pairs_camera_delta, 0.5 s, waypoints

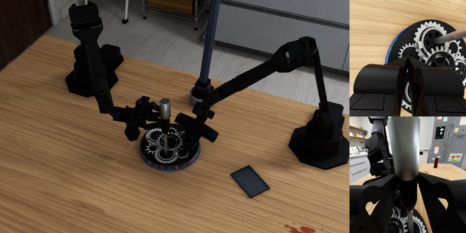R -28 7 1524, 96 16 -21, -27 64 -72, 29. L 39 112 1633, -37 84 40, -86 -47 18, 0. Camera 1231, -1 -73 -68

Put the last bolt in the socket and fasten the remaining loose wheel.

R: position x=-10 y=-5 z=+6 rotation rx=-3.4 ry=+4.2 rz=-5.1 grip=-10 | L: position x=+0 y=+0 z=+0 rotation rx=+0.0 ry=-0.1 rz=+0.0
